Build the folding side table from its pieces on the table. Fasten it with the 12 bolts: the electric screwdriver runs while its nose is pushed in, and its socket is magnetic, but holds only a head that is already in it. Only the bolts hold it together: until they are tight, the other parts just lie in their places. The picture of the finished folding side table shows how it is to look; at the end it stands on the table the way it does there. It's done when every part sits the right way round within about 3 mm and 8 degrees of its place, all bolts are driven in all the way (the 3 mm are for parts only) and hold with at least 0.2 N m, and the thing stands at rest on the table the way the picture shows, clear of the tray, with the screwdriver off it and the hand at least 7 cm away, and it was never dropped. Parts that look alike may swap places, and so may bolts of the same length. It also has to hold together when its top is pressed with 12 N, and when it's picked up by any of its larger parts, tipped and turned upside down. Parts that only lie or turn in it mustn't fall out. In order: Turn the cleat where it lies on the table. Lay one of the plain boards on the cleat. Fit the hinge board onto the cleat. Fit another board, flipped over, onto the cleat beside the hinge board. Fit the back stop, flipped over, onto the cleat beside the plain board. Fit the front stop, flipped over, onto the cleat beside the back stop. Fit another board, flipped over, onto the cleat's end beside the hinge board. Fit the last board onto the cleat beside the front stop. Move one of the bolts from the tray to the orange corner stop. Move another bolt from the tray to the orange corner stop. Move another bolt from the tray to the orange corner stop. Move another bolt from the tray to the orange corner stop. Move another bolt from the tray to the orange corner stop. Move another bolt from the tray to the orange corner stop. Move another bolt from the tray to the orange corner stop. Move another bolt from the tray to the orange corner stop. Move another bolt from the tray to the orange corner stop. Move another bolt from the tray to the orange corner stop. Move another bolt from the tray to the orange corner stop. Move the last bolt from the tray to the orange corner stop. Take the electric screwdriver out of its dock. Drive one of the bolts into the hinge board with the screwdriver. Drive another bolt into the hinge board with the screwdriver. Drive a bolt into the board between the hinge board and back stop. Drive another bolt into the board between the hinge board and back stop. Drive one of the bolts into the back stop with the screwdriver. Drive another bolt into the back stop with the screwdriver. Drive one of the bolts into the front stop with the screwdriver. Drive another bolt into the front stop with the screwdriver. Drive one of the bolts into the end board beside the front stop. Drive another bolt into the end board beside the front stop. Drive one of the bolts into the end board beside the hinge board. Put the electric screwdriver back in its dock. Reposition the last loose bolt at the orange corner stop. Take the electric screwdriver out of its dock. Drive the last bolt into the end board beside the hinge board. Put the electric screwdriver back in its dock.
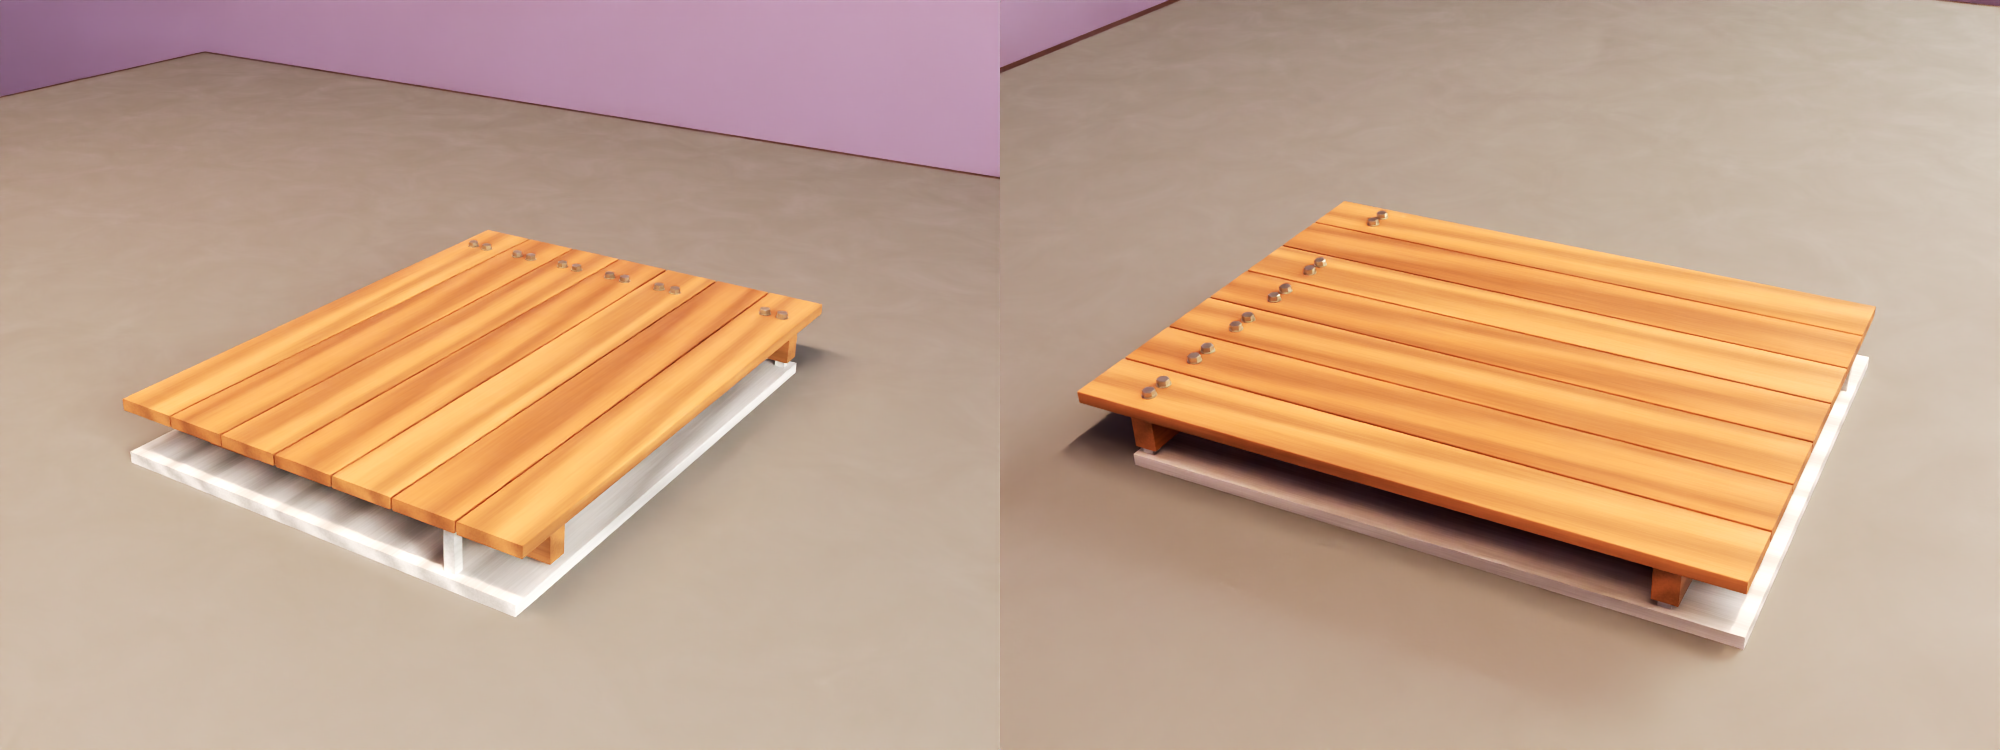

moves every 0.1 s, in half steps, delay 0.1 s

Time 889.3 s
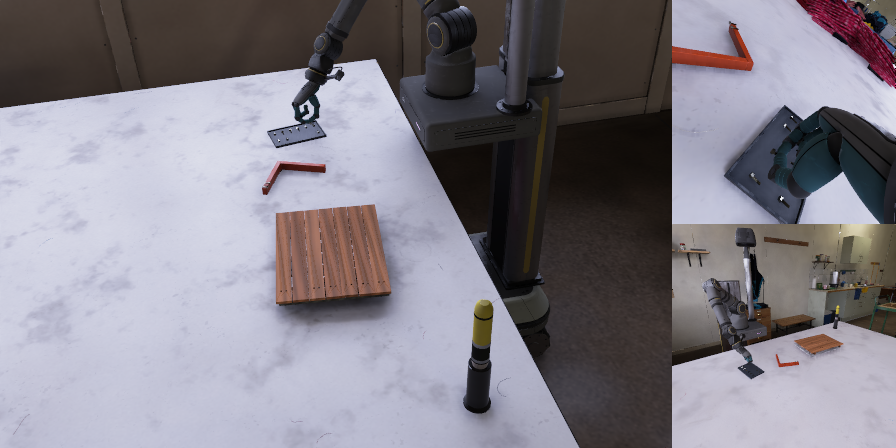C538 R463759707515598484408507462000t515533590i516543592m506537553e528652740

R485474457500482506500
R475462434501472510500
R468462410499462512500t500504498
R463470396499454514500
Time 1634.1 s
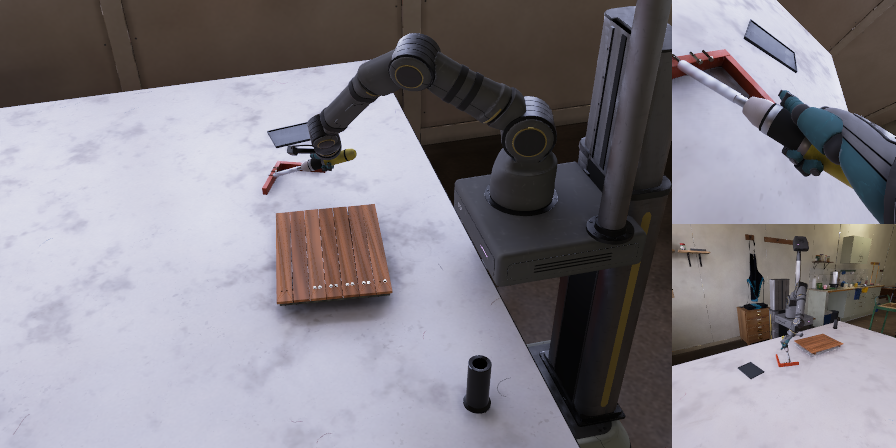C538 R476760638494600498516503599000t557580566i518526563m504523552e527660581

R500500498502500500500
hold
R500502498
R500502500
R500502502
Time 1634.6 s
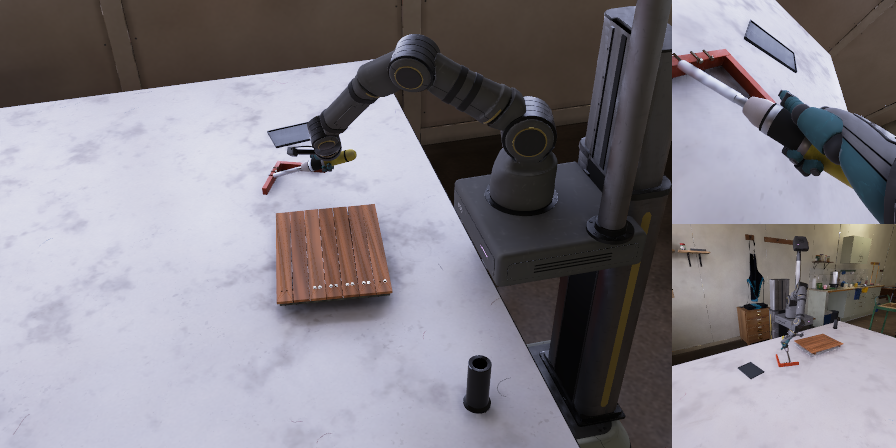C538 R476761637494600499516502599000t557580566i518526563m504523552e527660580

hold
R498500500
hold
R498504498500500504500
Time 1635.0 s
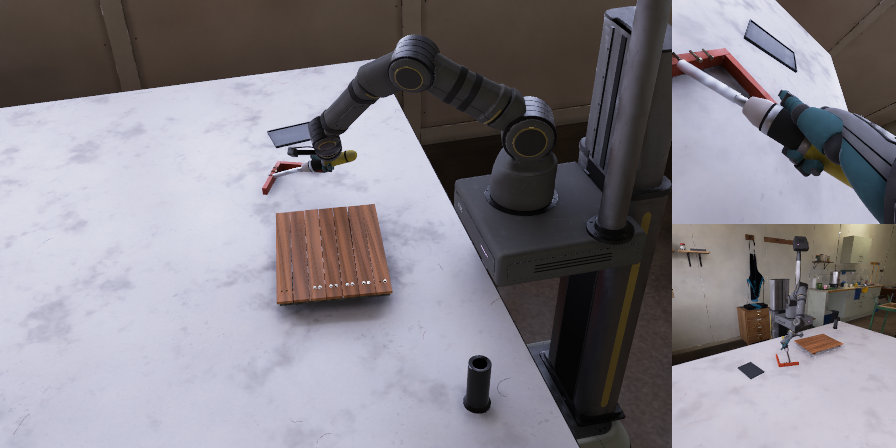C538 R476761638494600499516502599000t557580566i518526562m504523552e527661580

R500516500503500514500
R500528500506500524500
R500538500508500532500
R498536498502500532500
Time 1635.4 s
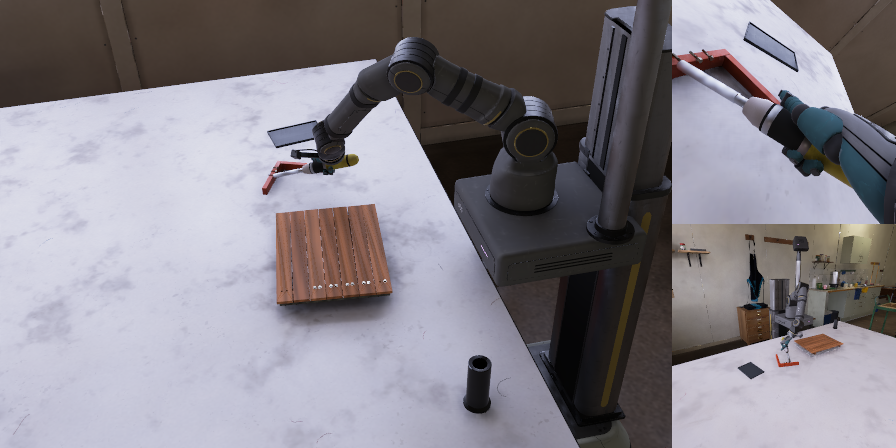C538 R476763638486599501516501599000t557580566i518526562m504523552e526661578

R496526494486504525500
R495512490469506518500
R495502488457508513500
R495494488453508511500
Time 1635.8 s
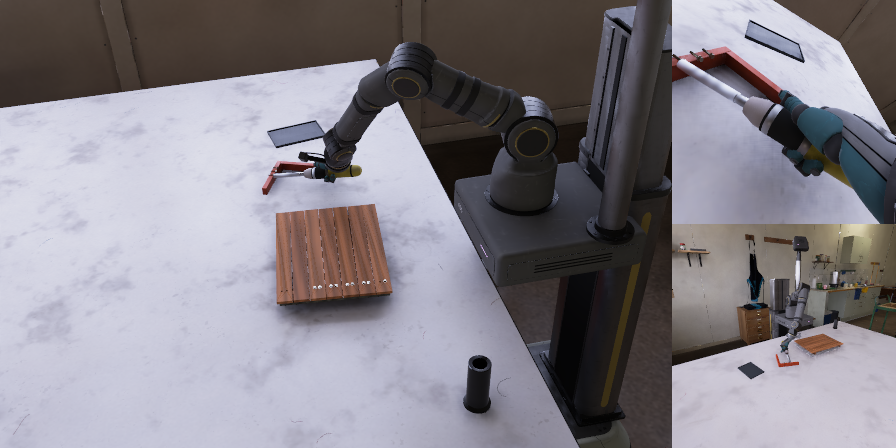C538 R476768636472596492518514597000t557580566i518526562m504523552e526661580

R495490488451508511500
R495488488449508512500
R495486490449508512500
R495486490449508512500
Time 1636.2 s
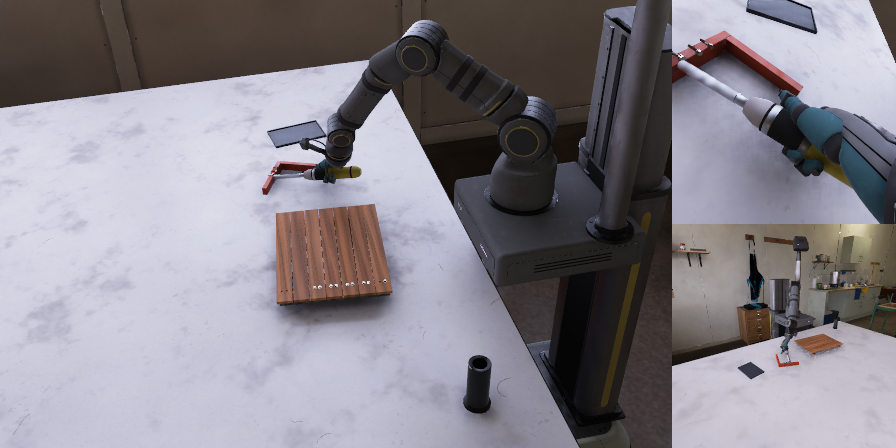C538 R475767634466590472521536591000t557580566i518526562m504523552e532658593

R495486490449508512500
R495486490447508514500
R495486490447508514500i500499494
R495484492453508511500
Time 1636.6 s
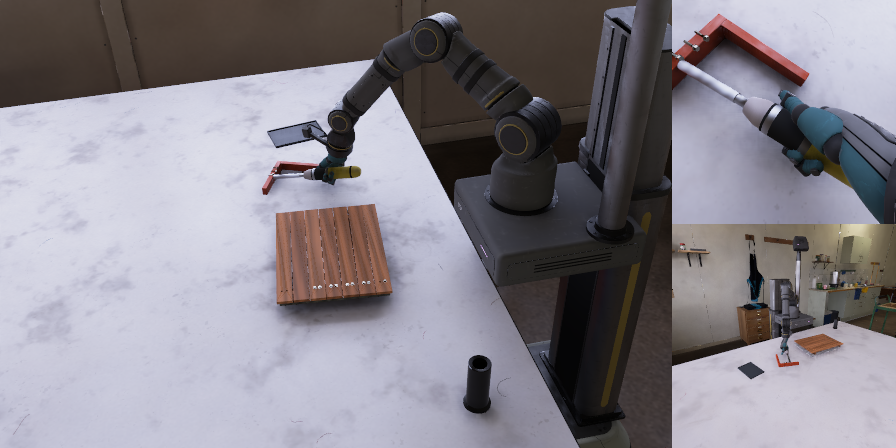C538 R474766631460577451522560577000t557580566i518526562m504523552e540659607

R496486496466506508500
R498490498
hold
hold
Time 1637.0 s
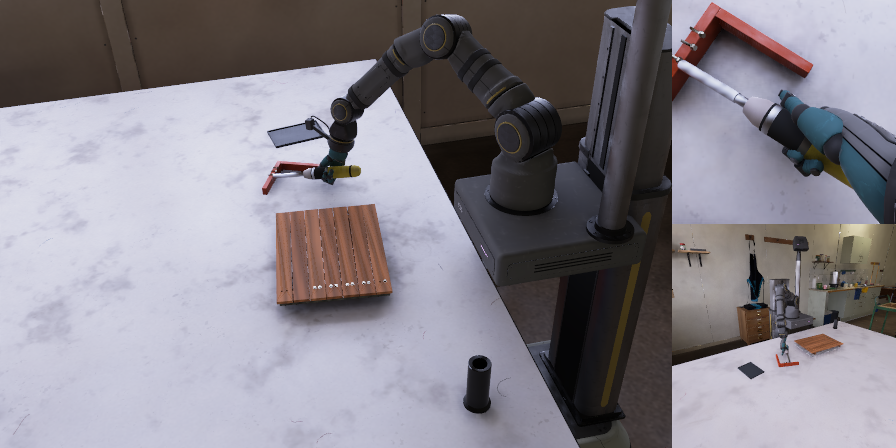C538 R473764630454566440521574564000t557580566i518526562m504523552e546663616

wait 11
R500498500502500500500
hold
hold
R500500500508498497500
R500502502522496495500
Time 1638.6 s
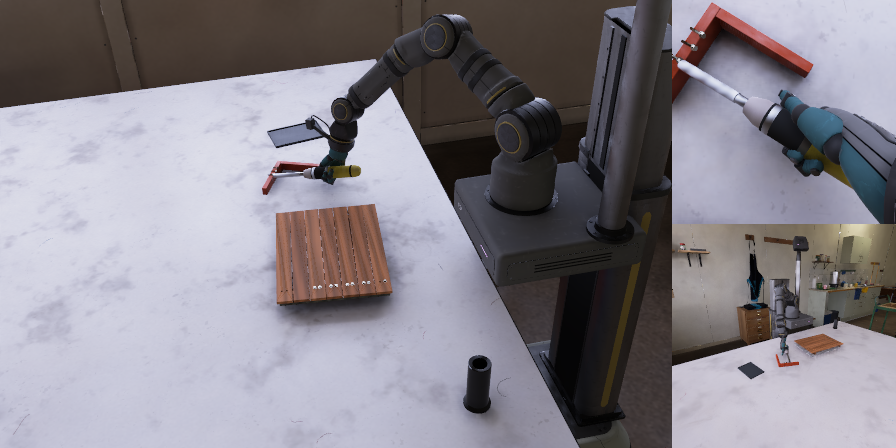C538 R473764630454566440521574564000t557580566i518526562m504523552e546663616

R500506506536494492500e469480456
R501506508545492491500
R503508508549492489500
R503506508551490488500
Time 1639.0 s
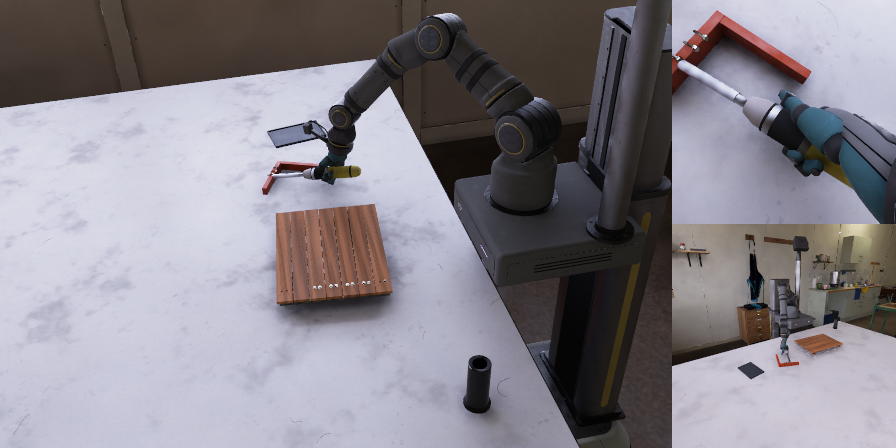C538 R474765632459577451522561576000t557580566i518526562m504523552e543661611

R503504510551492488500
R503502512551492488500
R503502512553492488500
R501502512553492488500
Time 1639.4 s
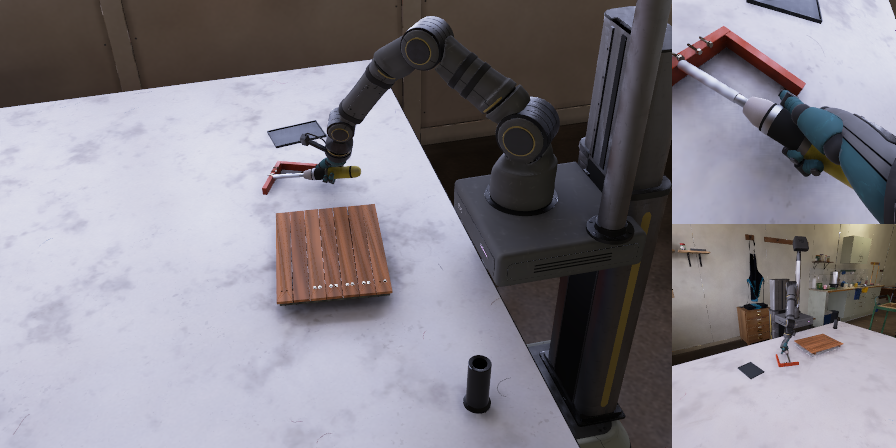C538 R475767634467591474521534592000t557580566i518526562m504523552e532658594

R501500512553490488500
R501498514553490488500
R501494512545492491500
R501494508532496494500
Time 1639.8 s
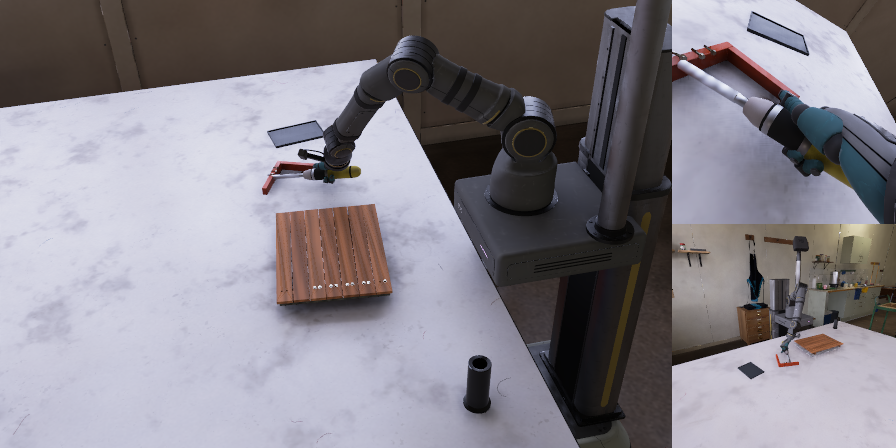C538 R475768637474596497517508598000t557580566i518526562m504523552e525663577

R500494506518498497500
hold
hold
R500498500
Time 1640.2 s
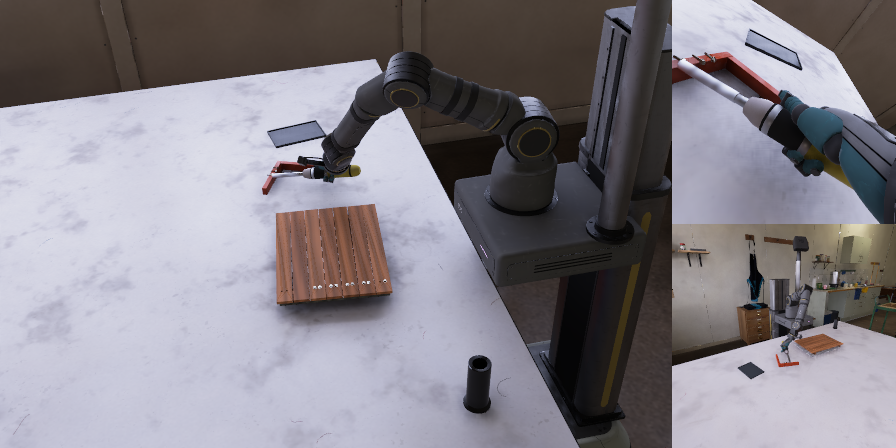C538 R475768638475597504516500599000t557580566i518526562m504523552e523665572

hold
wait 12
R502498500
R504498498
R508496497
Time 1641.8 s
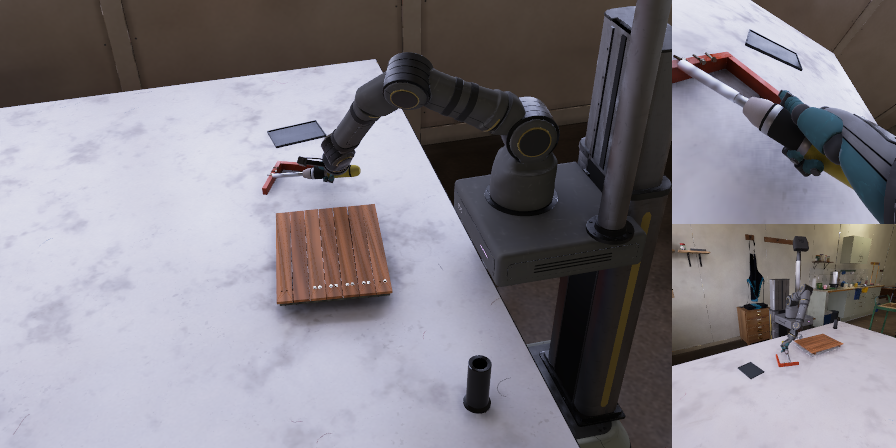C538 R475768638475597504516500599000t557580566i518526562m504523552e523665572

R510494497
R510490497
R510484497
R508472497
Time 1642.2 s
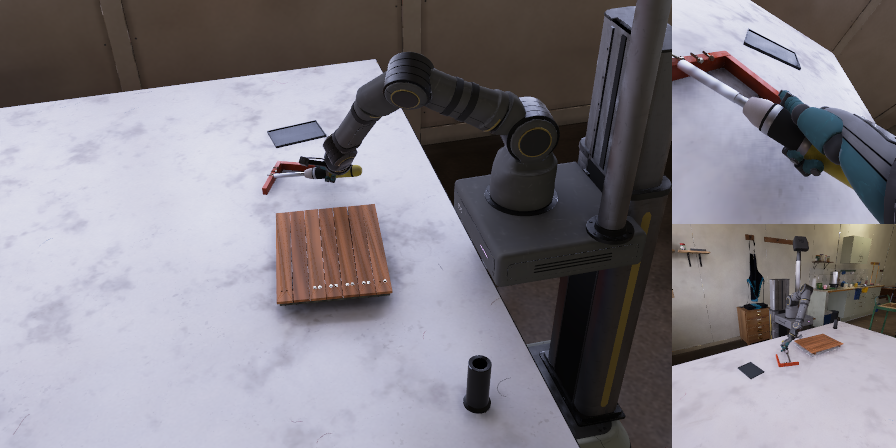C538 R477767637475597504516500599000t557580566i518526562m504523552e524664571

R506462498
R506458500
R506464500
R504474500
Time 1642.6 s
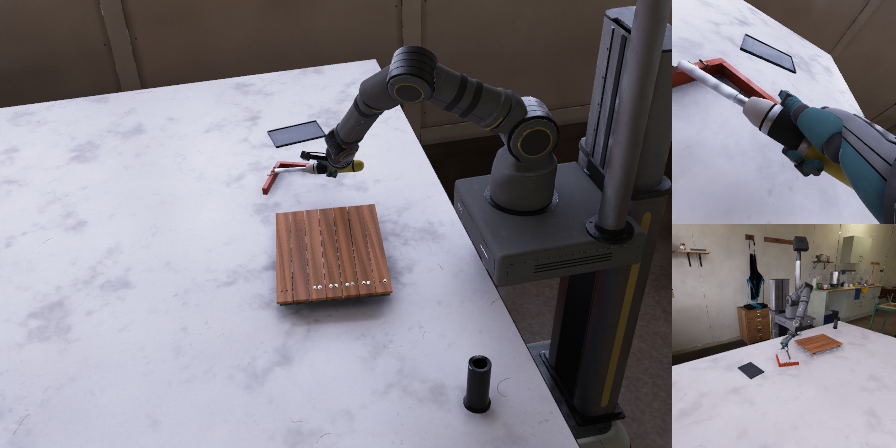C538 R478762637475597504516500599000t557580566i518526562m504523552e526660570

hold
hold
hold
hold
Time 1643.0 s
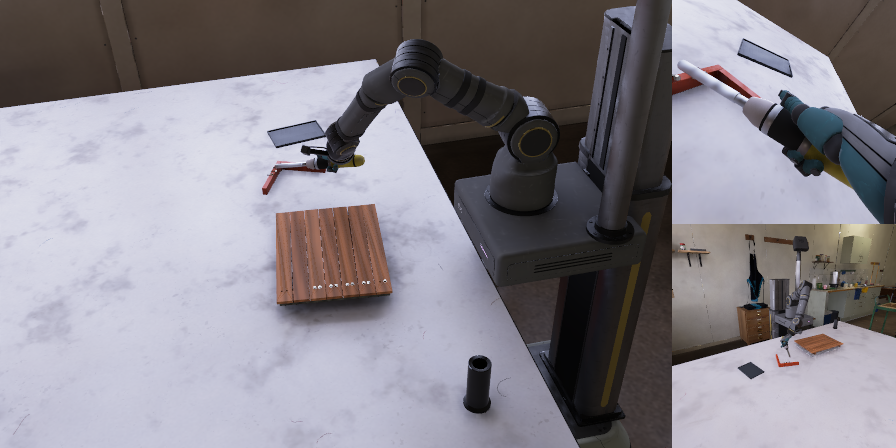C538 R478760637475597504516500599000t557580566i518526562m504523552e527659570

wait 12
R502496500498500496500
R506494500497500490500
R512492499495500482500e512484535
R516490499494500476500
R514490499492500474500
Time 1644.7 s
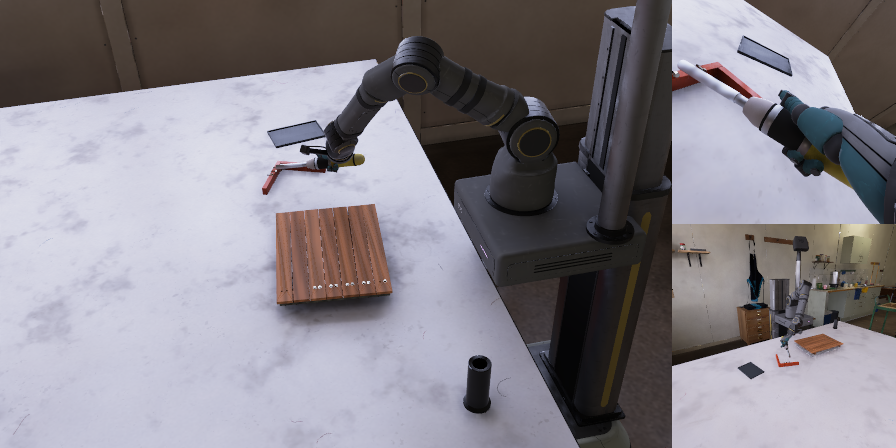C538 R479760637479598503516500599000t557580566i518526562m504523552e528658573

R512488499492500476500
R508492499495500480500
R506494498
R502496500497500492500
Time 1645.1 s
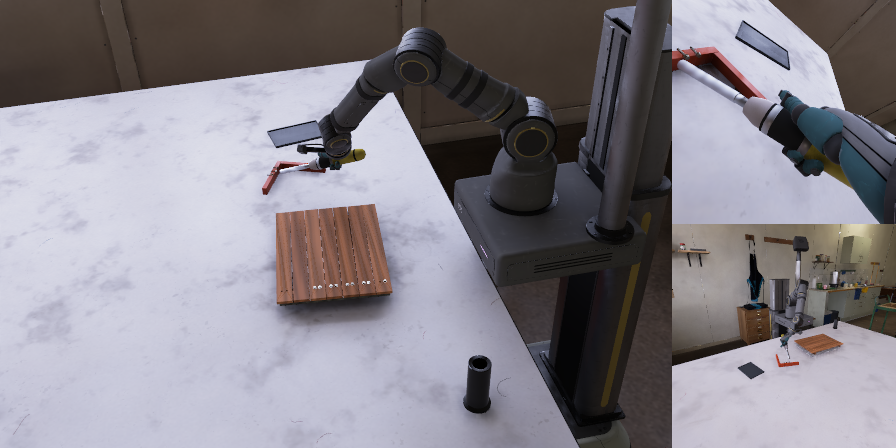C538 R481759636493600499516502599000t557580566i518526562m504523552e529656578

hold
hold
hold
hold
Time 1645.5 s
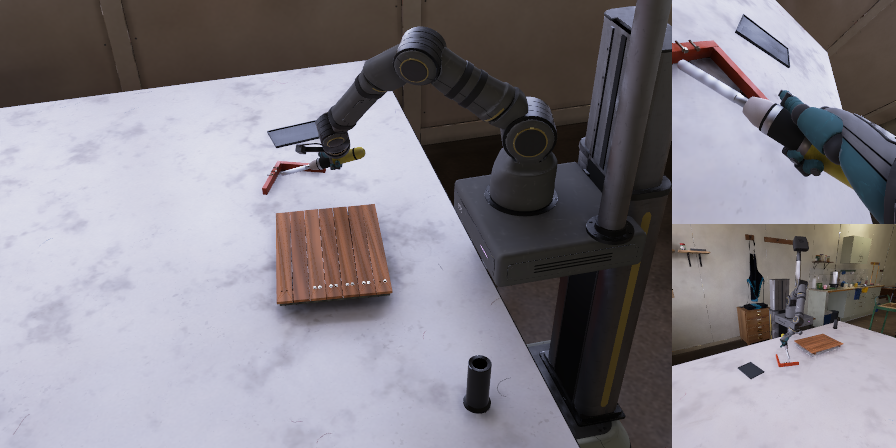C538 R482758636495600498517503599000t557580566i518526562m504523552e529656579

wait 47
R502490500
R504478502502502502500
R506464504502504502500
R511454507502508500500
R511464511500510500500
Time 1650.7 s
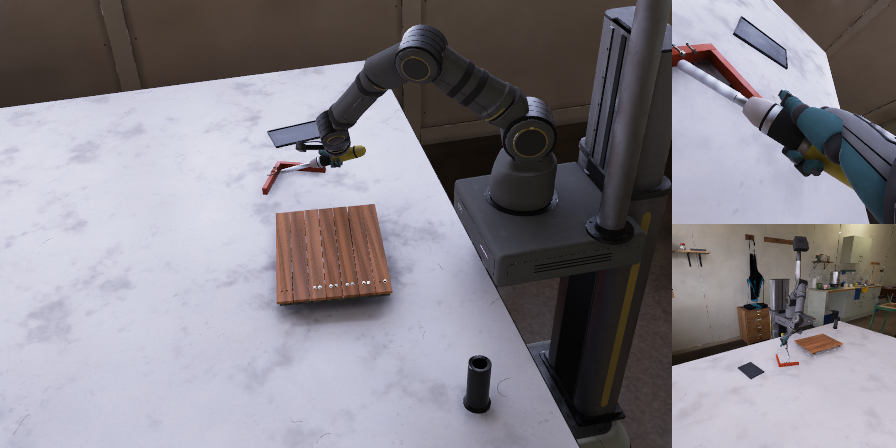C538 R482756636494600499517502598000t557580566i518526562m504523552e530655579

R507484514500512500500
R501510512500510500500
R495530508
R492534507
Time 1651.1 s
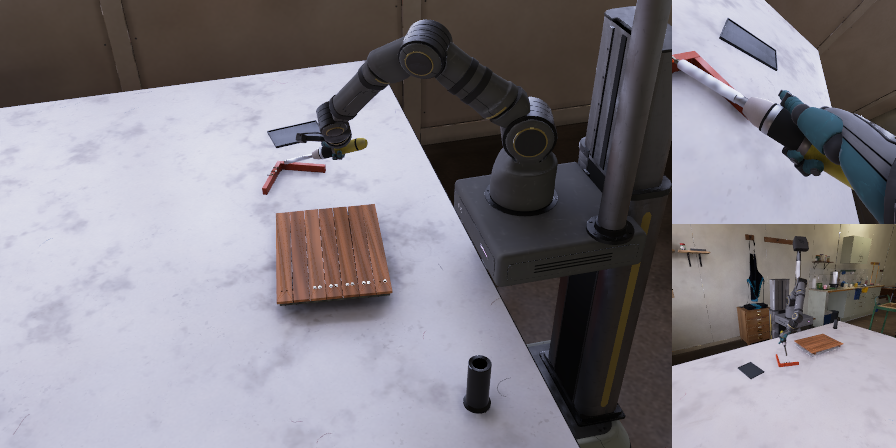C538 R483753638494600499523502597000t557580566i518526562m504523552e531655579

R490528505
R494518502
hold
hold
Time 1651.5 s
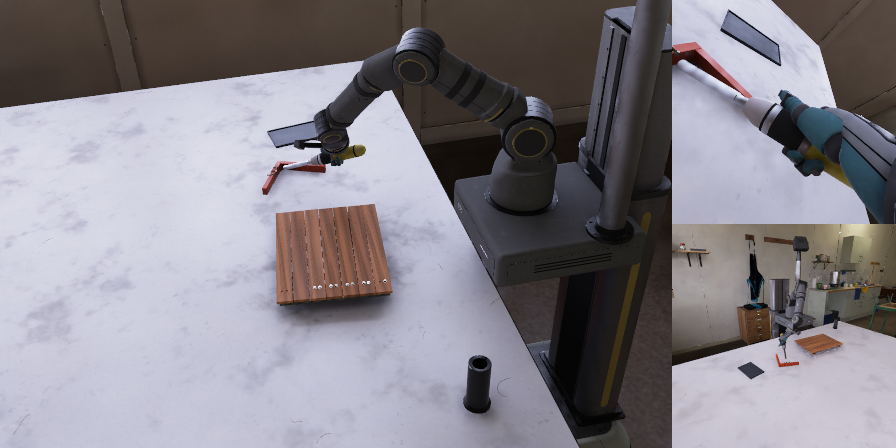C538 R482758639495600499524502597000t557580566i518526562m504523552e529657580

hold
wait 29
R496498500
R492500501
R488502501
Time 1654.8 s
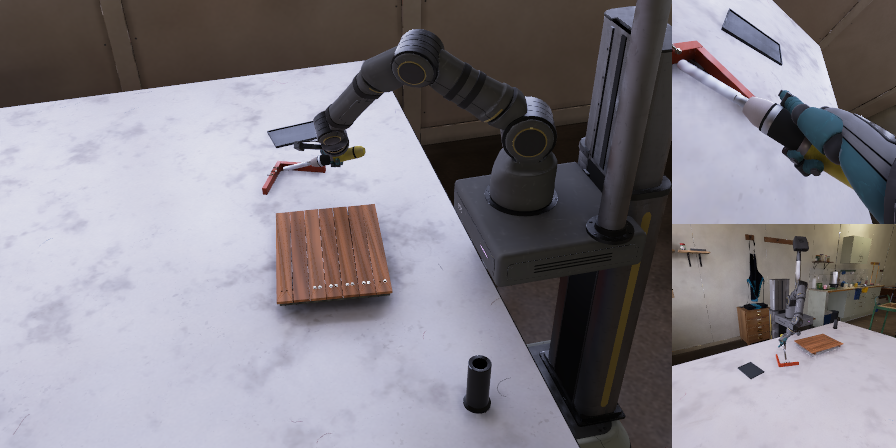C538 R482758639495600500524502597000t557580566i518526562m504523552e528658580

R486502501
R486502501
R486502503
R486502505
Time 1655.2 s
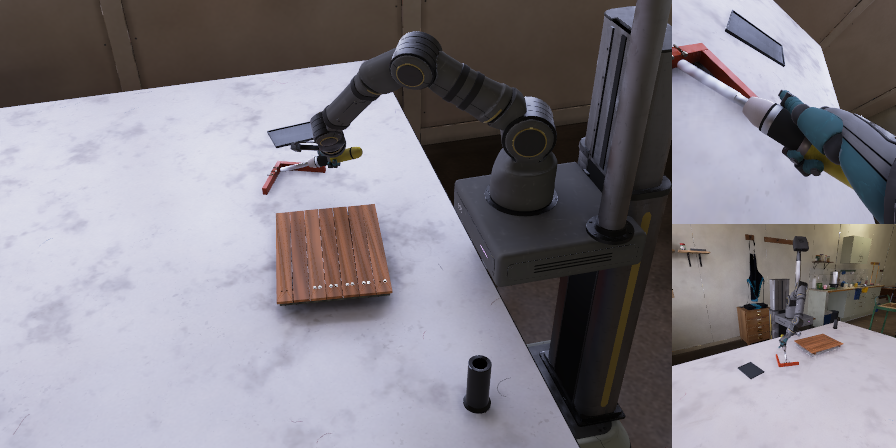C538 R480759639495600499524502597000t557580566i518526562m504523552e527659580

R486502505
R488502505
R490500503
R492498501
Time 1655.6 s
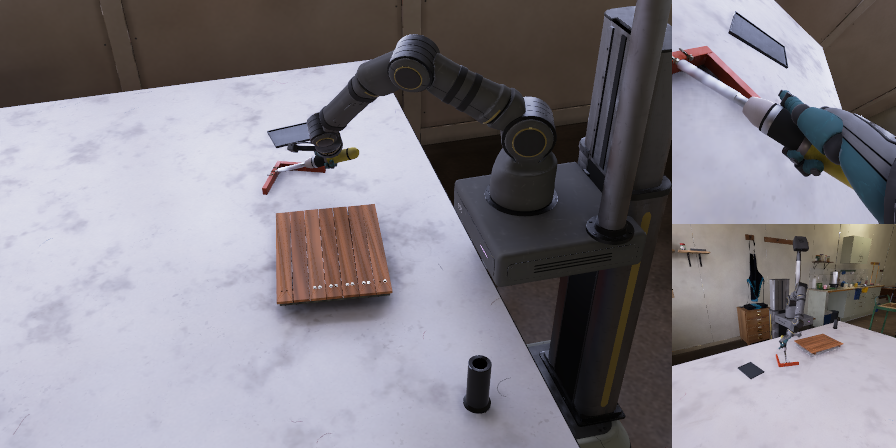C538 R478760640495600499524502597000t557580566i518526562m504523552e526661581

R494498500
R494498500
hold
R496500500
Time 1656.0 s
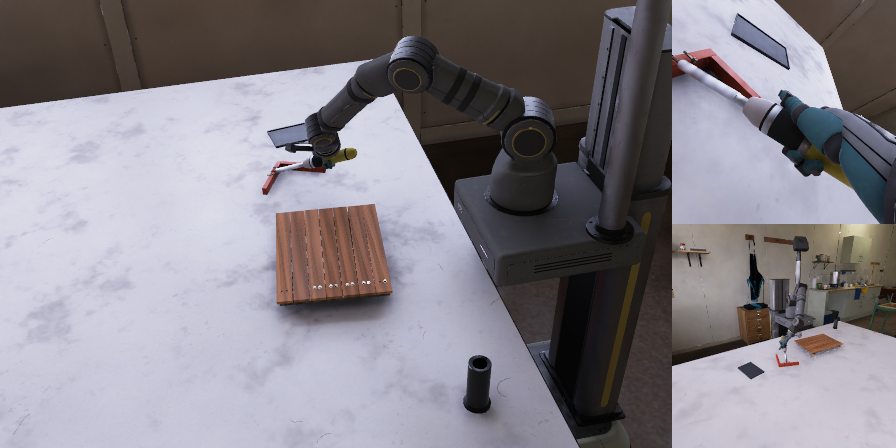C538 R477760640495600499524502597000t557580566i518526562m504523552e526662581

hold
R496498500
R496498500
R500496500
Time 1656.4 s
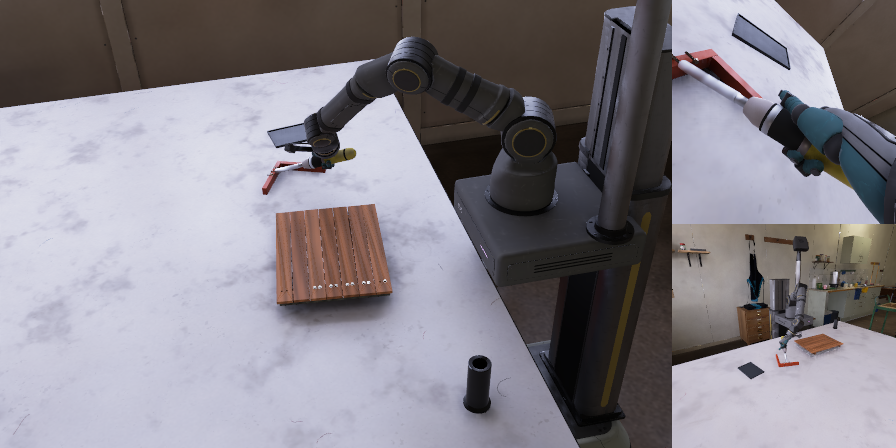C538 R476760640495600500524502597000t557580566i518526562m504523552e526662582

hold
hold
hold
hold
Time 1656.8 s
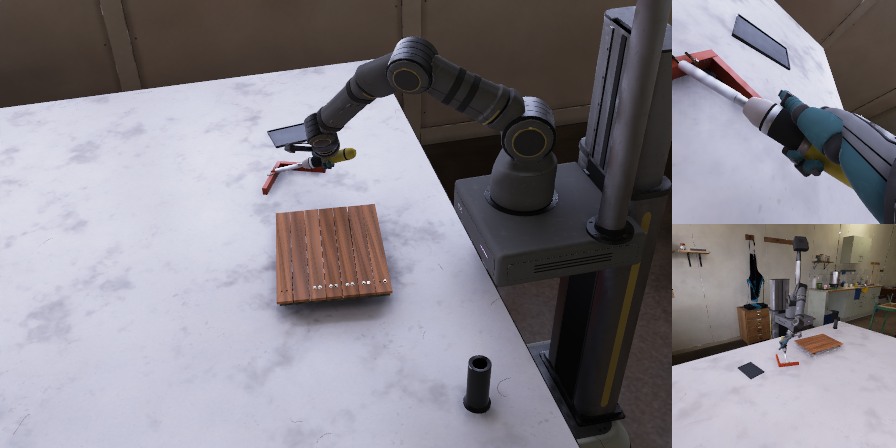C538 R476760640495600500524502597000t557580566i518526562m504523552e526662582

hold
hold
hold
hold
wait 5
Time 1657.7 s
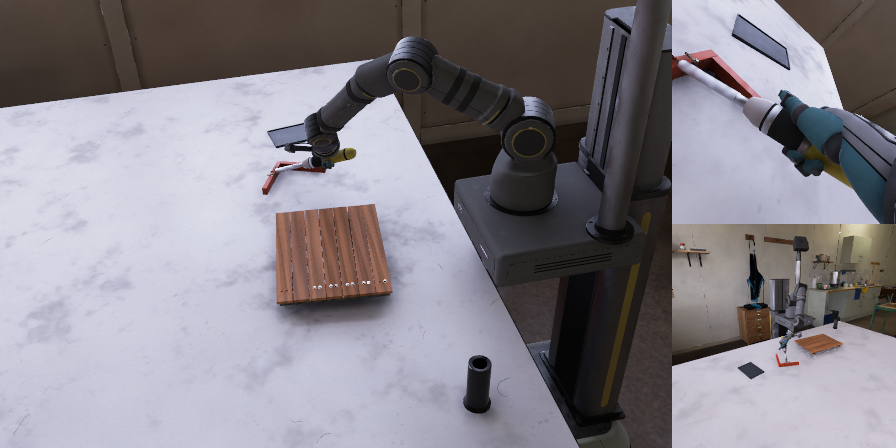C538 R476760640495600500524502597000t557580566i518526562m504523552e526662582

hold
hold
hold
hold
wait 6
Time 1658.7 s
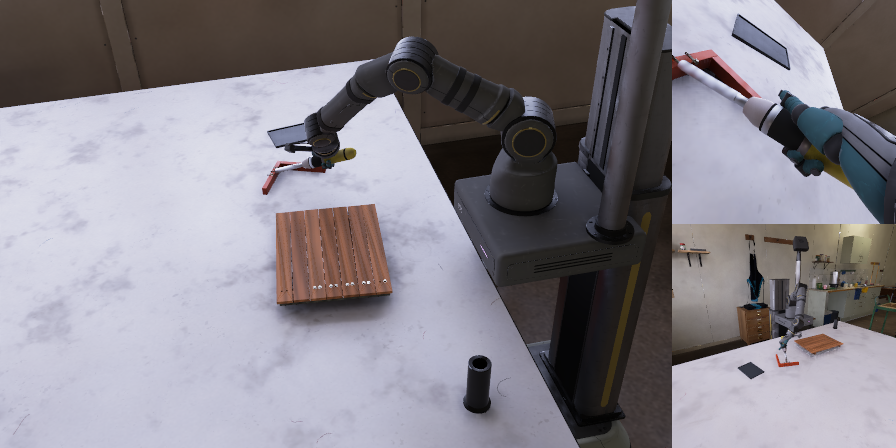C538 R476760640495600500524502597000t557580566i518526562m504523552e526662582

hold
hold
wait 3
R500498498498498500500
hold
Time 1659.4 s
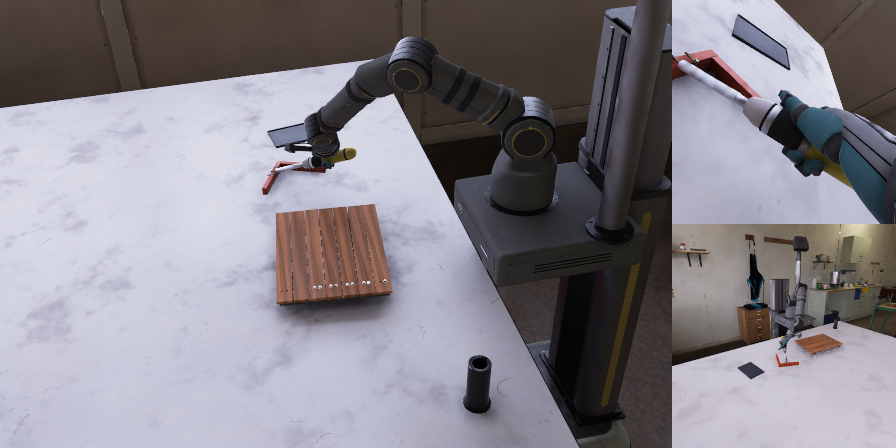C538 R476760640495600500524502597000t557580566i518526562m504523552e526662582

R498498498
R498500498
R498500500
R500502502
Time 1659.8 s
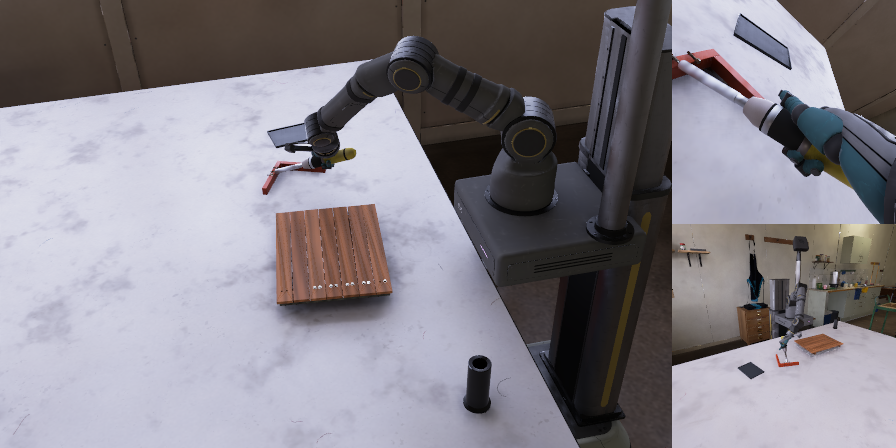C538 R476760640495600499523503597000t557580566i518526562m504523552e526662582

R500502504
R500502502
R500500500500500498500
R500502500500500500500
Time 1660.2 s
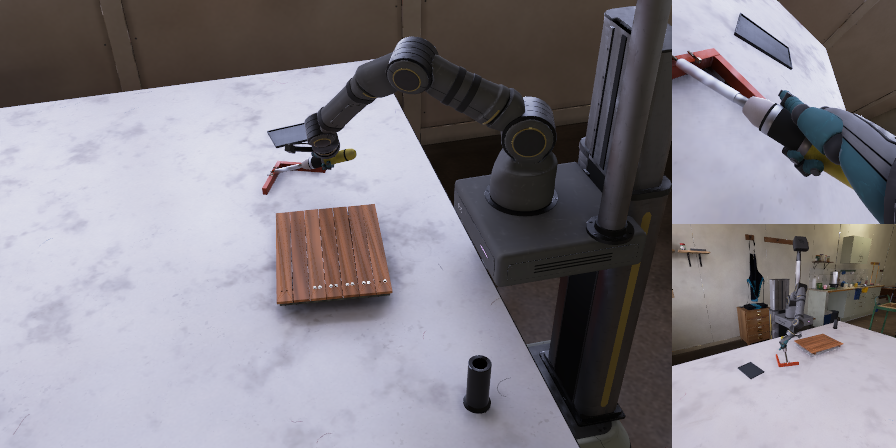C538 R476761640494600499523503597000t557580566i517526562m504523552e526662582

R500514500505500510500
R500528498507500522500
R500540498512500531500
R500542498508500534500
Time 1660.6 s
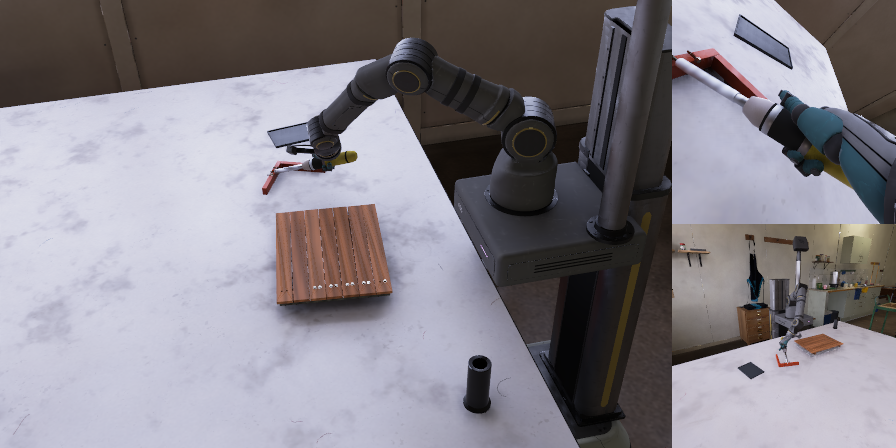C538 R476762640490600500523502597000t557580566i517526562m504523552e525663580

R500532496494504528500
R497518492476506524500
R497506490461508517500
R495498488453508515500
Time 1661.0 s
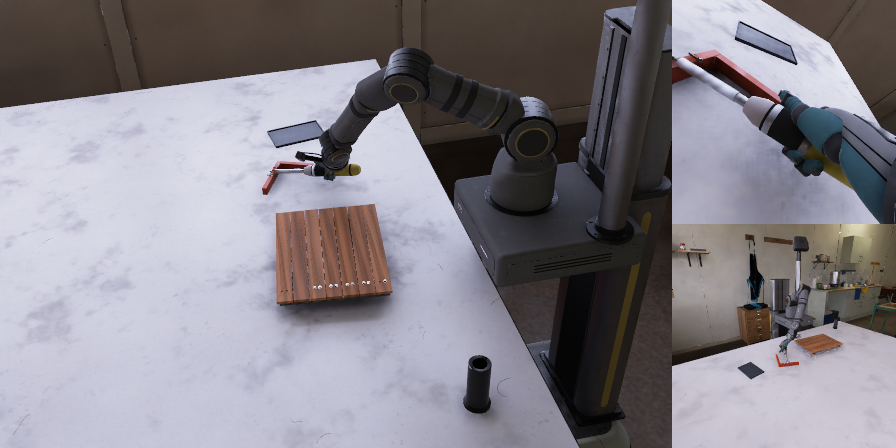C538 R475768640474596500524506597000t557580566i517526562m504523552e524665577

R495492488451506513500
R495490488449506514500
R495488490449506514500
R495488490449506514500
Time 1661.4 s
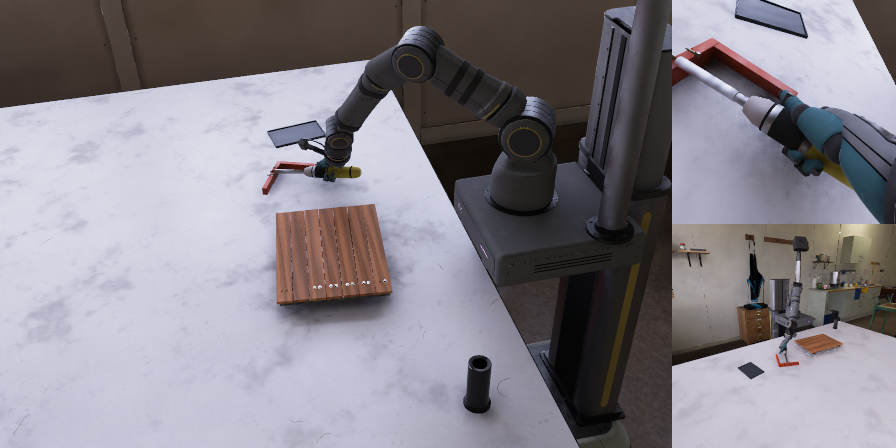C538 R474768637464590476526534590000t557580565i518526562m504523552e533659596

R495488490449508514500
R495486490449508516500
R493486490449508516500
R493486492451506515500
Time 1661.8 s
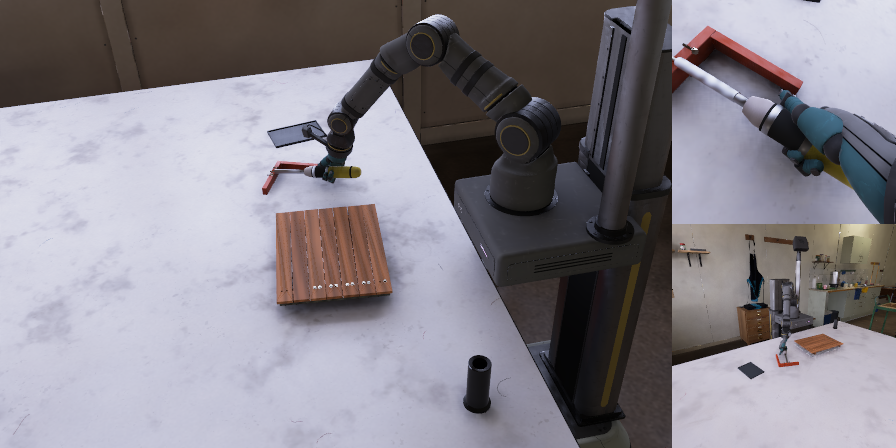C538 R474766634456578455526559577000t557580565i517526562m504523552e541661609

R494488494463504511500
hold
hold
hold
